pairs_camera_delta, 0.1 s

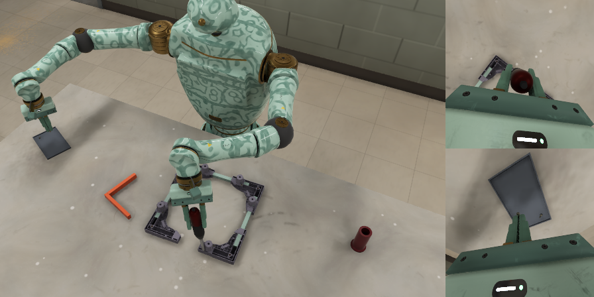R -676 -81 1517, 6 69 72, -90 36 -26, 2. L -73 211 1098, 12 94 33, -99 12 2, 32. Base. Camera 1134, 0 -67 -74

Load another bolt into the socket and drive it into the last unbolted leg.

R: position x=+50 y=+13 z=-15 rotation rx=-3.0 ry=+0.8 rz=-6.7 grip=-2 | L: position x=-18 y=-5 z=+8 rotation rx=-3.0 ry=+4.8 rz=-3.6 grip=-10 | base forward=+0 left=+0 turn_left=+0.0
